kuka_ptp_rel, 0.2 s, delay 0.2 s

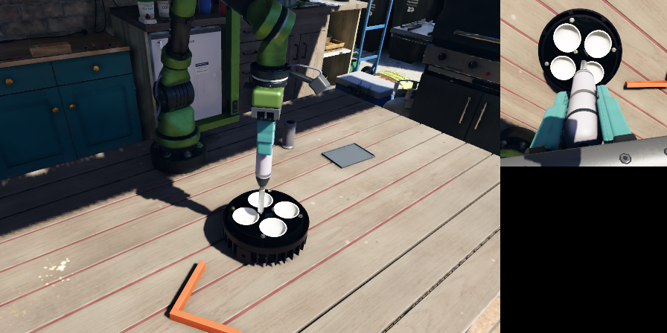R joints -7 14 -9 89 -25 93 105, 410 -5 255, 0 1 -100, 71 -71 0, 32. Camera 861 -393 590, -66 51 -55, 59 80 4

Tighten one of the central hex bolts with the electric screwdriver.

PTP_REL {A1 -0.01, A2 0.03, A3 0.00, A4 0.26, A5 0.16, A6 -0.37, A7 0.14}
GRIP(0.3)
